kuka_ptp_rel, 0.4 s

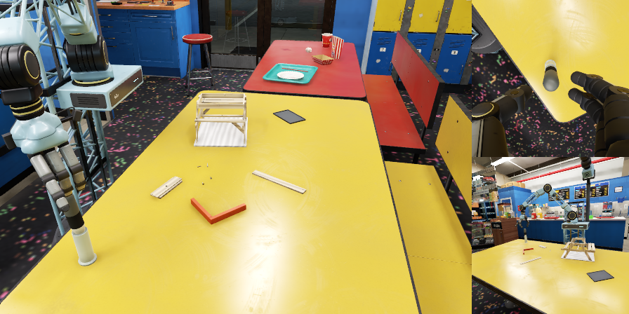R joints 71 36 -1 90 6 56 -36, 308 -671 260, 7 6 -100, 77 -63 1, 61, tips 0 -43 176, 30 41 178, 0 41 178, -30 124 157. Torso joints 510. Base. Camera 826 -1326 729, -12 86 -49, 99 14 -1

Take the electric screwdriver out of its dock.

PTP_REL {A1 0.03, A2 0.62, A3 0.00, A4 0.12, A5 0.06, A6 -0.72, A7 -0.13}
GRIP(61.7)
